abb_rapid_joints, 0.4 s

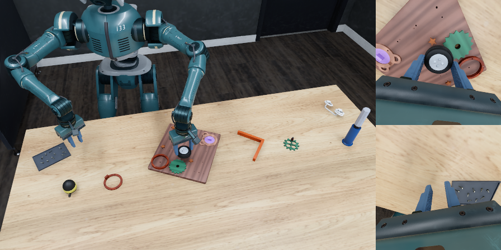R joints 88 28 -100 80 -90 79 3, 526 -134 80, 0 0 -100, 76 -65 0, 28. L joints 96 39 -120 61 -72 70 -138, 578 342 75, 0 0 -100, 40 -91 0, 59. Torso joints 348. Base. Camera 1377 351 1044, -70 1 -72, 2 100 -1
T_ROB_R: MoveAbsJ [87.6,27.7,-100.2,80.3,-90.0,78.6,3.5], vmax, fine, tool0;
T_ROB_R: g_MoveTo 27.8;
T_ROB_L: MoveAbsJ [96.2,38.9,-119.9,61.0,-72.3,70.0,-138.4], vmax, fine, tool0;
T_ROB_L: g_MoveTo 59.3;
Set_torso [347.8];
Set_base [0.0,0.0,0.0];

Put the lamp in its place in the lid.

T_ROB_L: MoveAbsJ [94.1,30.1,-118.5,59.5,-72.6,69.4,-128.0], vmax, fine, tool0;
T_ROB_L: g_MoveTo 49.4;
Set_base [-0.1,0.3,0.0];
